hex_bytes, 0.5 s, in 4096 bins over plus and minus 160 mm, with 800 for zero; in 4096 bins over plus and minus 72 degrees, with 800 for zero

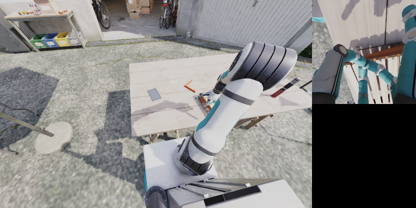R 419 682 485, 0 100 0, 77 0 64, 0, tips 0 -7 131, 97 -31 141, 6 6 132, -7 5 132, -98 -31 141. Base. Head -11 55. Camera 1573, 0 82 58, 100 0 0

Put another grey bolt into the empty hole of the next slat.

51F9AA91A7F97FDA42FFA8008008008008008007F27F67FB80C804803800800800800800800800800
